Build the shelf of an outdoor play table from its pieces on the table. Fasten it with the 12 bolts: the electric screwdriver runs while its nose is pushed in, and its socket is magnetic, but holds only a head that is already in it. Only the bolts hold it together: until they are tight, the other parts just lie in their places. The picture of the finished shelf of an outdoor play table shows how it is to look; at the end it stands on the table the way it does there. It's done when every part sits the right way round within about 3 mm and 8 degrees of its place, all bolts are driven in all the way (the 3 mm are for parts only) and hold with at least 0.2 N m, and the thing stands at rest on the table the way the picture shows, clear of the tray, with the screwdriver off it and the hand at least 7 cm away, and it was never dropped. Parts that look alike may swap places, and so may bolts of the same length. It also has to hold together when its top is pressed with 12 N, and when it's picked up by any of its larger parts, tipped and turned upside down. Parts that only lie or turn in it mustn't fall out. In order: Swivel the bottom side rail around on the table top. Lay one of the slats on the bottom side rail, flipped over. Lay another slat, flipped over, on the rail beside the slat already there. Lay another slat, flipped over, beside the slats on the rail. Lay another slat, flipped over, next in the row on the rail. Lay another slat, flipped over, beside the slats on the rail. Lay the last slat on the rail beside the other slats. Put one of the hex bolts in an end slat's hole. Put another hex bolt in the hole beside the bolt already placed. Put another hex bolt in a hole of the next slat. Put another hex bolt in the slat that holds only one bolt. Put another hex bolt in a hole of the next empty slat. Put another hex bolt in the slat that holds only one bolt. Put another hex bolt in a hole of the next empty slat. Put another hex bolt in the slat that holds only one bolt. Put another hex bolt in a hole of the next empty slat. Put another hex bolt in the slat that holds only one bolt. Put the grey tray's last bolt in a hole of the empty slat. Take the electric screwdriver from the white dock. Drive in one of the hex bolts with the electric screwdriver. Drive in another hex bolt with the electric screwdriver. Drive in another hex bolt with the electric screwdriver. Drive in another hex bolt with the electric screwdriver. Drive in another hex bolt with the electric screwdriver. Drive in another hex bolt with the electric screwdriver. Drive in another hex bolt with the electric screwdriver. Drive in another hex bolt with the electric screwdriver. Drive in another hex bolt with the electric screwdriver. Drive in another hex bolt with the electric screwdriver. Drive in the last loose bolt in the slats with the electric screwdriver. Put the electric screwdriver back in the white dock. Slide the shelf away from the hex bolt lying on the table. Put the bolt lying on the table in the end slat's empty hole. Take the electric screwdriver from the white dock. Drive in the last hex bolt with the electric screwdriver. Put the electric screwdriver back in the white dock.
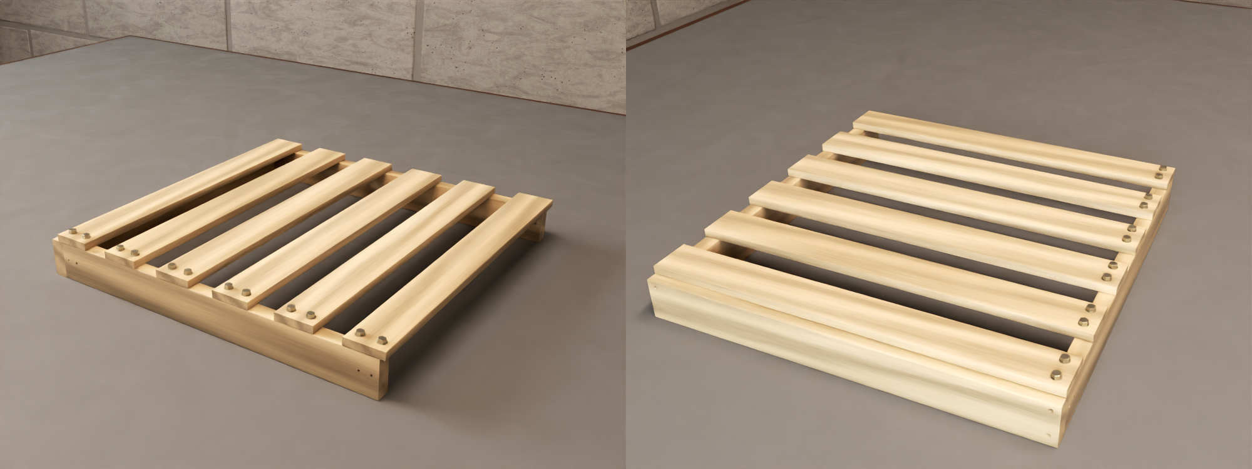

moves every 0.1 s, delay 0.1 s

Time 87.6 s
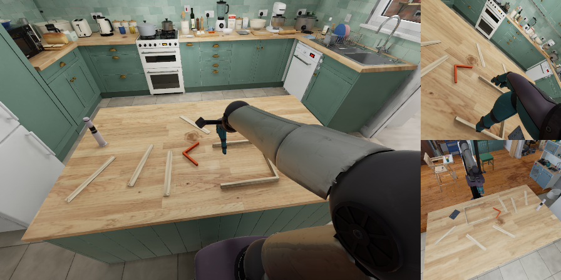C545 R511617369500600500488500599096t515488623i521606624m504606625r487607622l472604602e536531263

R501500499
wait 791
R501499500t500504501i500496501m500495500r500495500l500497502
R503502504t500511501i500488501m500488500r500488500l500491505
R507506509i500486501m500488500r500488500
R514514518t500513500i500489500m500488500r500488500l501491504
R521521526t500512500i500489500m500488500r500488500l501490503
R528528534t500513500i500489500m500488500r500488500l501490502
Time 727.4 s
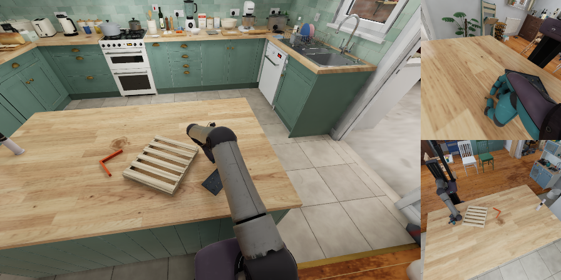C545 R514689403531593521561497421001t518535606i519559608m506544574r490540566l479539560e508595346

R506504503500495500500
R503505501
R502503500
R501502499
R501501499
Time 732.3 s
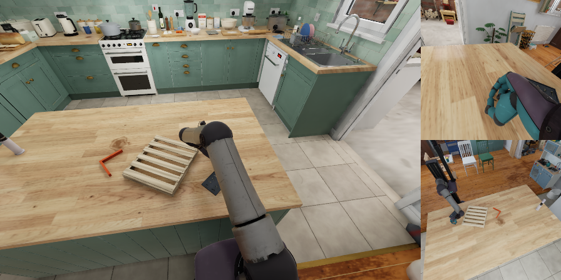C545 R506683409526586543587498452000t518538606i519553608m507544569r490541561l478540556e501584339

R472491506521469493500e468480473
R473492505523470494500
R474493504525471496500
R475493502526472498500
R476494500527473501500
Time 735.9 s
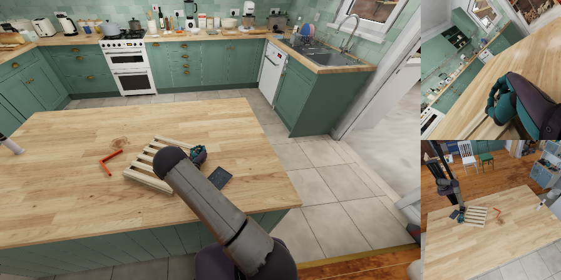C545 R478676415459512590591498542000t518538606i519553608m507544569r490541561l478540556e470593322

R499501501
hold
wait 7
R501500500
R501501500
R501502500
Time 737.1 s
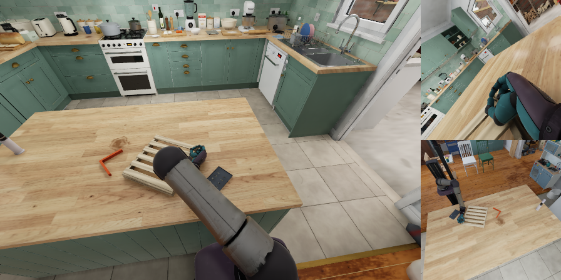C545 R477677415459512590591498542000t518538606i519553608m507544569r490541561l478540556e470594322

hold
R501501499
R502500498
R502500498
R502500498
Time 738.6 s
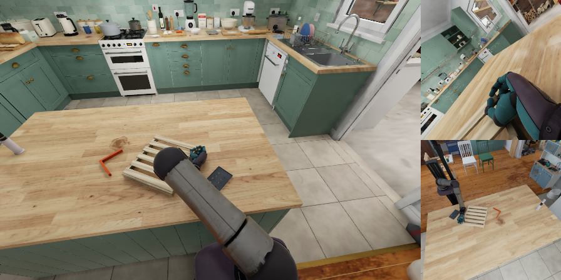C545 R478678415459513590591498542000t518535606i519557608m507544569r490541561l478540556e470595323

Rm500499503r500499503l501499503
Rm500500502r500500502
Rm499500502
Rm499501502r500500501l500500501
R501499499
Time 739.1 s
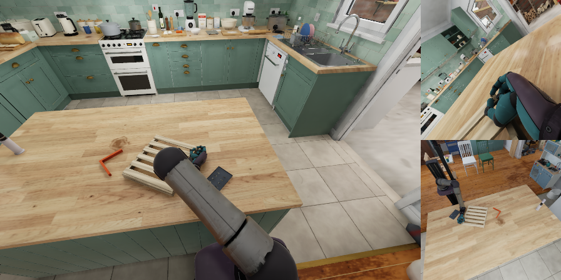C545 R478678415459512590591498542001t518535606i518559608m506543573r491541565l479539559e470595323

Rm500500501
hold
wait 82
Rt500498500i500502499
R502498498499498500500
R504497497497495498500i500501500
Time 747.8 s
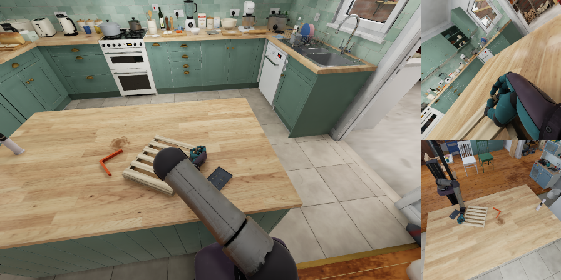C545 R478678415459513590591498542003t518534606i518560608m506543574r491541565l479539559e470595323

R508495494493489495500
R511495492489483492500
R514495489486477489500
R516497487484473487500
R517498485484471484500
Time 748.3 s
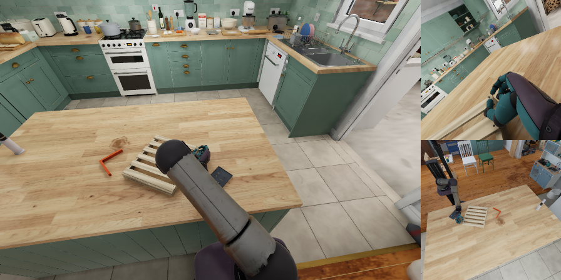C545 R481677411439533572576496565004t517533606i518561608m506543574r491541565l479539559e475584323

R517498485485470483500
R516498485487469481500e529474508
R516498485489468480500
R516499484491468480500
R515499484493468480500e521486505
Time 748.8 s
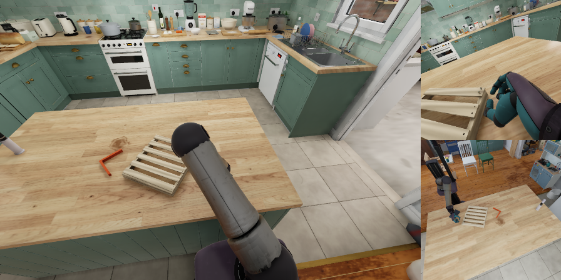C545 R487678402429563531537496593004t517533606i518561608m506543574r491541565l479539559e488573327

R515499485495468479500
R514500485498467479500
R514500484500467480500
R513501483502466481500e502501503
R512501482503466482500
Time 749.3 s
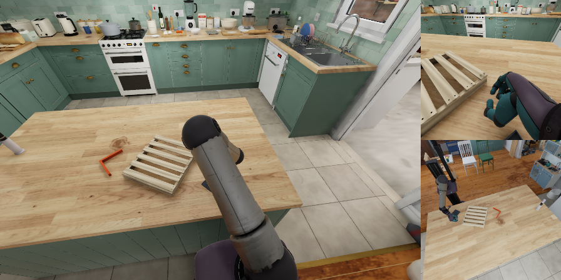C545 R494679394446584497487495599004t517533606i518561608m506543574r491541565l479539559e493570328

R512502481505466482500
R513502480507466484500
R513502480508466485500
R513502479509465487500
R513503479510465489500e496506502
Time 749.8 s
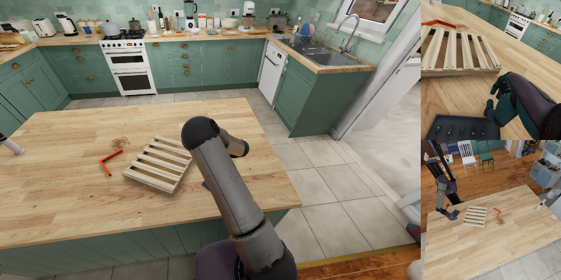C545 R500681385475596485437496578004t517533606i518561608m506543574r491541565l479539559e492571328

R514503479511465491500
R514504478511464493500
R515503478510464494500
R516504478510464496500
R516504478509464497500
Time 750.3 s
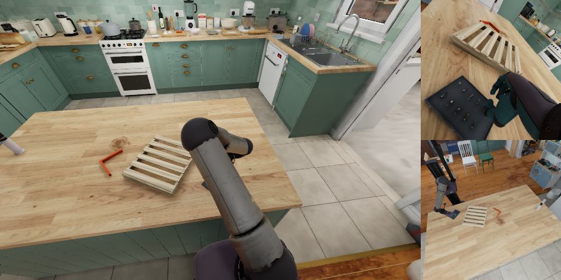C545 R506683376494600493405496532004t517533606i518561608m506543574r491541565l479539559e492573329

R516505478508464499500
R515506480506467500500
R514506484504472500500
R510505489502481500500e500510505
R506503493501488500500
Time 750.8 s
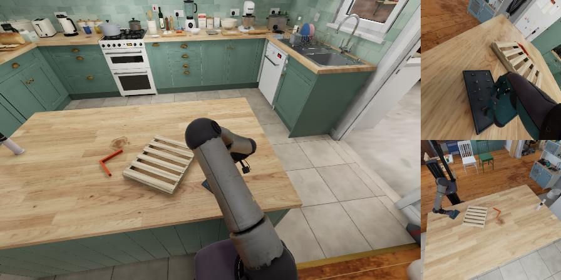C545 R512686368497600500401497486004t517533606i518561608m506543574r491541565l479539559e493576332

hold
R501500498
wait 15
R501500499
R501501499500499499500
R501503498500499498500
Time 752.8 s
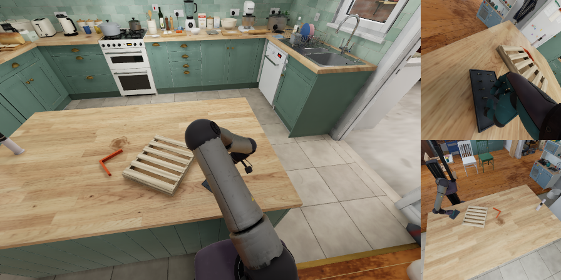C545 R513686367497600500402497481004t517533606i518561608m506543574r491541565l479539559e493577332

R500506497501499497500
R500508496501499496500
R500508496
R501507497
R501506499500500499500
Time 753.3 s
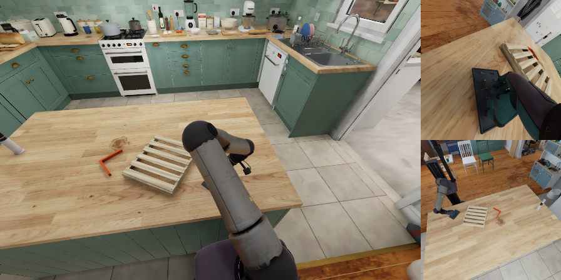C545 R513688367501600500402501480004t517533606i518561608m506543574r491541565l479539559e491578332

R501504499
R501502500
R501501499
hold
hold
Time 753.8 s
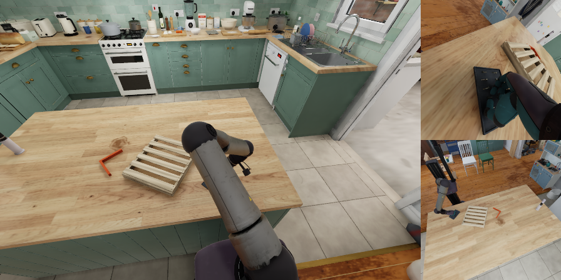C545 R513690366502600500402502480004t517533606i518561607m506543574r491541565l479539559e491579332

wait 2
Ri499501501
Rt500502501i500499501
Rt500505501i500496501
Rt500504500
Rt500503500i501495500
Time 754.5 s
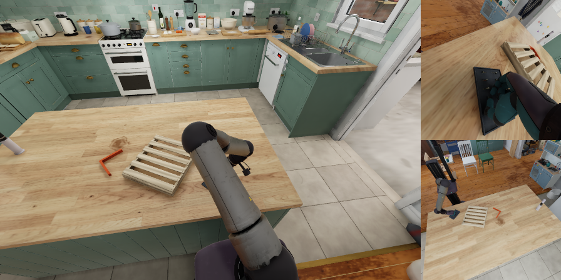C545 R513690366502600500402502480000t518537607i518558608m506543574r491541565l479539559e491579332

Ri501495500
Rt500501500i501495500
Rt500502500i500496501
Rt500504500
Rt500499500i500501501
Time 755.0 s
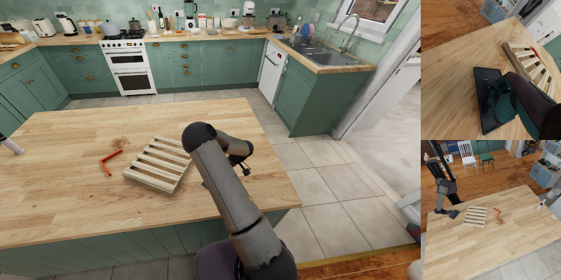C545 R513690366502600500402502480000t517539607i519552608m506543574r491541565l479539559e491579332

Rt500502498i500498499m500500499l500500499
Rm500500497r499500497l500500497
Rt500503498
Rm500500497r500500497
Rm500500497r500500497l501501498
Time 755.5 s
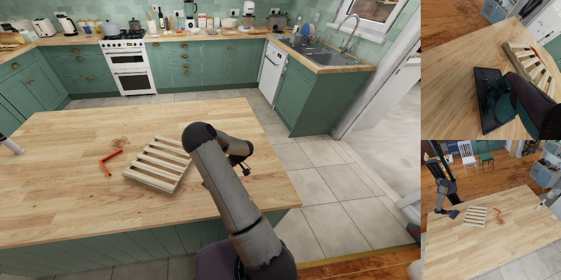C545 R513690366502600500402502480000t517539606i519552607m506543571r490541563l478539557e491579332

Rm500500497r500501498
Rm500500497r500501498l500501498
R501500500
R501499500
R501497500
R501494499
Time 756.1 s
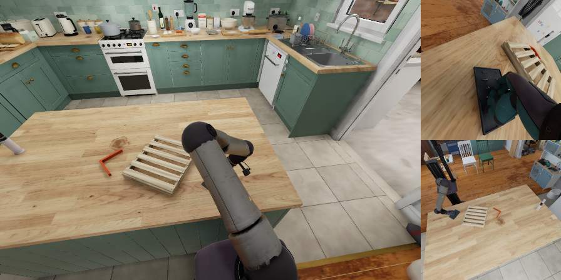C545 R513690366502600500402502480000t517539606i519552608m506543567r490541560l478540554e491579332

R501491499
R501490498i501497498
hold
hold
Rt500502500
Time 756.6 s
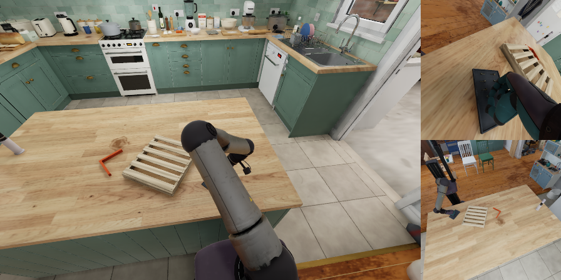C545 R513687366502600500402502480000t517539606i520552608m506543567r490541560l478540554e491577331

hold
hold
hold
R501499500
R501497501500502500500
R501495504500504500500
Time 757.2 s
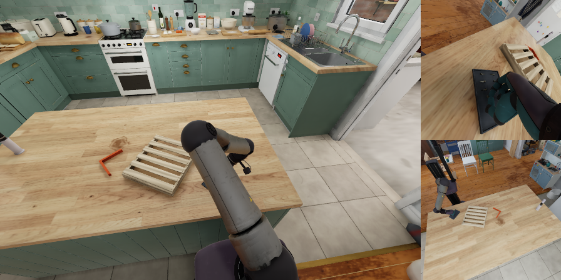C545 R513687366502600500402502480000t517540606i520552608m506543567r490541560l478540554e491577331

R501493510500510501500
R502492518500517501500
R503493527501526501500t501501499
R503495533501533501500
R504497537501537502500
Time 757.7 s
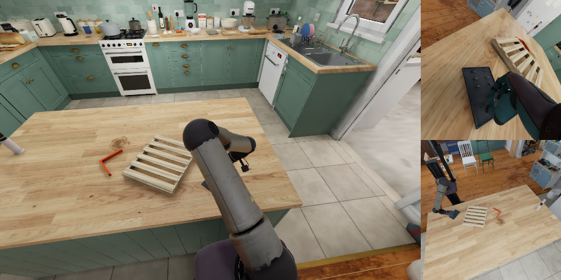C545 R513684374501600500400501504000t518539606i520552608m506543567r490541560l478540554e493575331

R504499538501539502500
R504500538501539502500e497502500
R503502537501539501500
R502503537501538501500
R501505536502537501500
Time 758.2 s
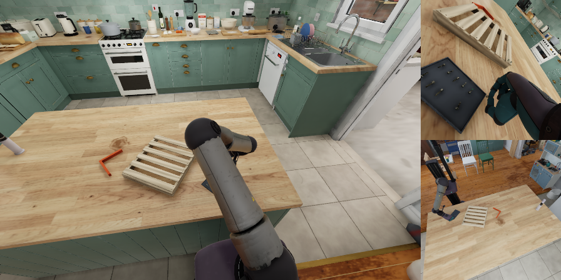C545 R518686387499600500419499558000t518539606i520552608m506543567r490541560l478540554e496578328

R501506533502533501500
R501508528502528501500t500502500
R502509520501520500500
R501510511501513500500
R501509505
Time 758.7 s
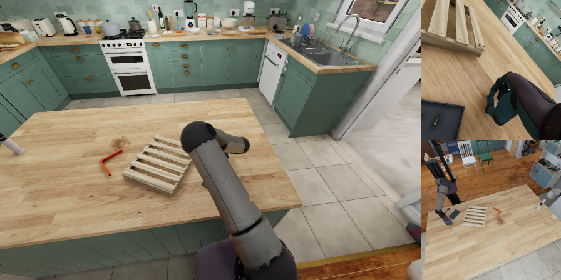C545 R516688404498600502452497587000t518539606i520552608m506543567r490541560l478540554e490579331

R500507502501503500500
R501504501
R501503499
hold
hold
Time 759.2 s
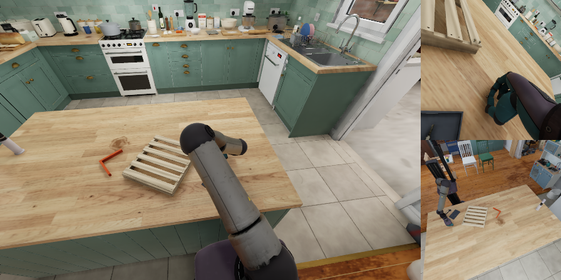C545 R516690405498600503455496589000t518539606i520552608m506543567r490541560l478540554e489580332

Rt500501500i500499500
Rt500499500i500501500
Rt500497500i500503500
Rt500494501i500505500
Rt500497500i499506500m500500501r500500501l500500501
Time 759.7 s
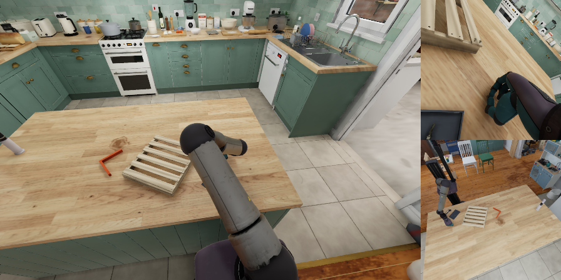C545 R516691404498600503455496589000t518537607i520554608m506543567r490541560l478540554e489580332

Rm500500504r500500502l500500502
R501499500
Rm500500504r500500502l500500502
R501498500r500500502
R501497499m500500502r500500502l500500502e497501499
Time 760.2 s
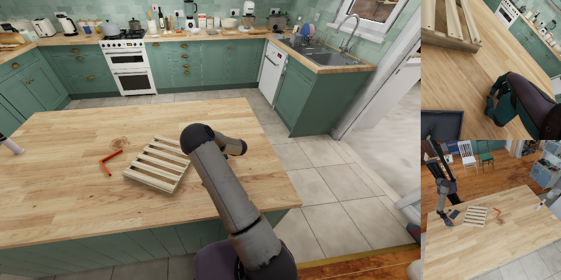C545 R516691405498600503455496589001t518535607i519559608m506543571r490541562l478540556e489580332

R501495499499500502500m500500502r500500502
R502493499498501504500
R504494501496502508500r500499501l501499501
R505495501495504512500r500499502l501499501
R506497501494505514500r500499501
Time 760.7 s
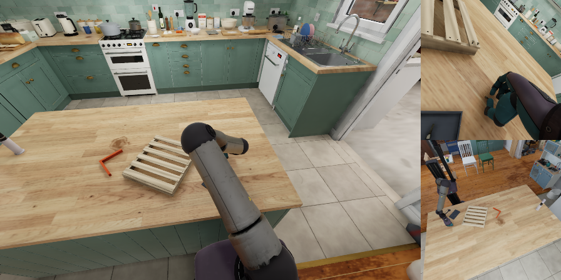C545 R516689405494600501456496590001t518535607i519559608m506543574r490541565l478540558e491580333

R506498502493505516500
R506499501493504516500
R506499501493504515500
R505499500495503512500
R503499500496502508500
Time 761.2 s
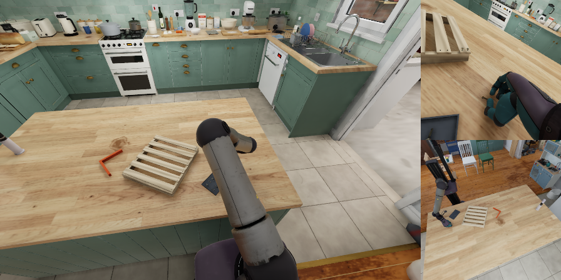C545 R517689405471596493464496593001t518535607i519559608m506543574r490540566l479539559e501581338

R502499500498501505500
hold
hold
hold
hold
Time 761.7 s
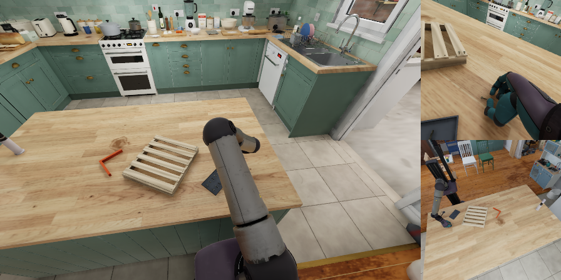C545 R521690402464593490465497594001t518535607i519559608m506543574r490540566l479539559e509584336

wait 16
R500500498
R498500498
R495500496
R492500495500499500500
R491501494
R491502495500499500500
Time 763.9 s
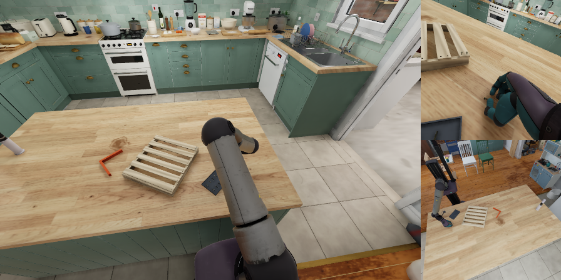C545 R519690401464593490464497593001t518535607i519559608m506543574r490540566l479539559e508583336

R493503496500499500500
R496504497
R498505497
R500505498
R500503499
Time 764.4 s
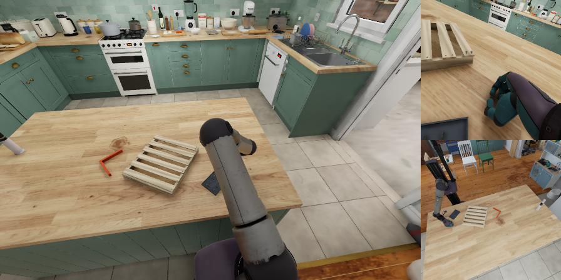C545 R513690403464593489464497593001t518535607i519559608m506543574r490540566l479539559e503581339

hold
hold
hold
hold
hold
Rt500499500
hold
hold
R500500499
Rt499500500
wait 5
Rt500501501i500498500
Rt500504500i500495500
hold
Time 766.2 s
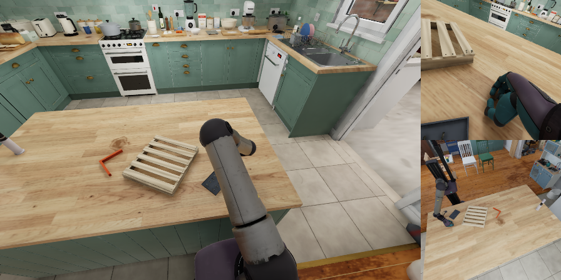C545 R513691403464593489464497593000t517536606i519557608m506543574r490540566l479539559e503582339

Ri500495500
Rt500498500i500499500
Rt500499500i500499499m500500499r500500499l500500499
Rm500500498r500500498l500500498
Rt500501500i500498499m500500497r500500497
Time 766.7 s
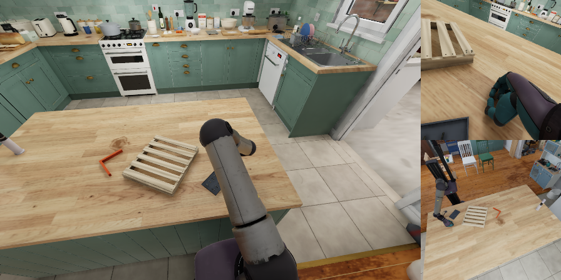C545 R513691403464593489464497593000t517537606i519554608m506543573r490540565l479539558e503582339

Rl500500498
Rm500500498r500501498
hold
hold
hold
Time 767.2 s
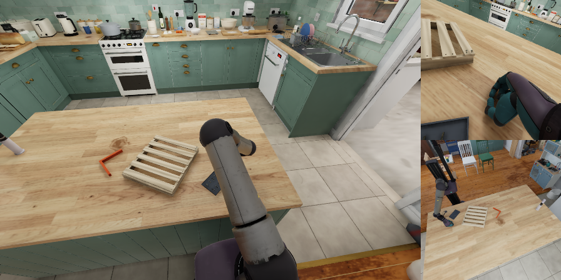C545 R513691403464593489464497593000t518537606i519554608m507543570r490541562l478539556e503582339

R501498499
R501496499t500501499
R500493500e496499498
R500491500i500498499
R500490500t500501500m500501499
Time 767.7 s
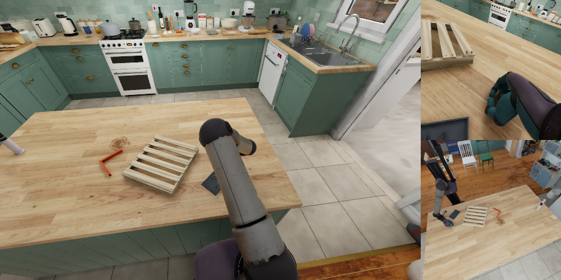C545 R516692399464593489463497593000t518537605i519553608m507543570r490541562l478539556e506583335

R501492499
hold
hold
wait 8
R501498499
R500498500500501500500
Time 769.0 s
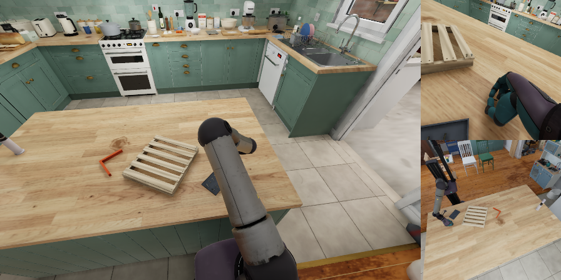C545 R513688403464593489464497593000t518537606i519553607m507544569r490541562l478539556e502580338

R498497500500503500500
R493495501500509502500
R487491503499516504500
R481489505499523507500
R477489507499528510500
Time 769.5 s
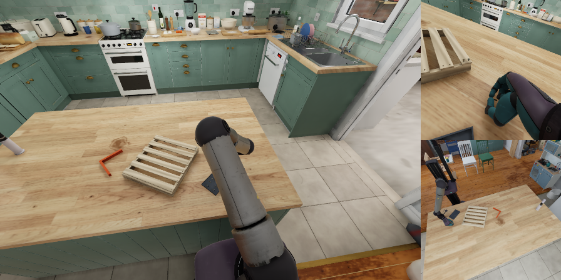C545 R513687400460591493476496597000t518537606i519553607m507544569r490541562l478539556e504580333

R475490507499531513500e484488484
R475490506500532516500
R475491504502531518500
R476492503504530519500
R476493500506529520500e471506484
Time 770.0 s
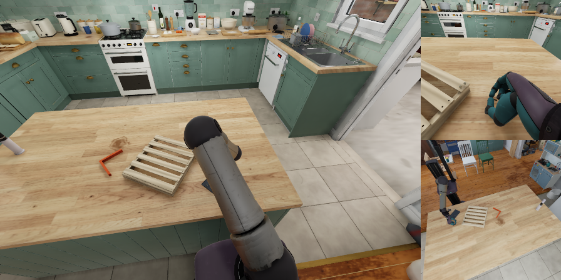C545 R496680409441578521529496596000t518538606i519553607m507544569r490541562l478539556e492572328

R476494497508528520500
R475495493511528520500
R476495490513527520500
R477496489516527519500
R477496490518526519500
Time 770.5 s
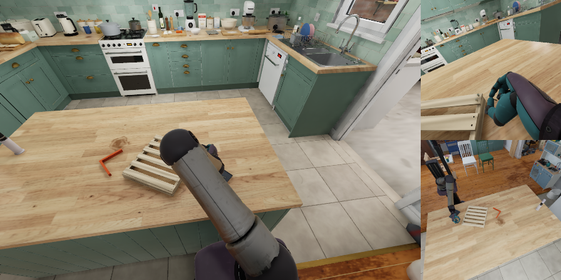C545 R485677408437552558566497575000t518538606i519553607m507544569r490541562l478539556e475578319

R477498490519525518500
R478498491519524516500e465534475
R481500492518521513500
R485501493515517510500
R491502495511512507500
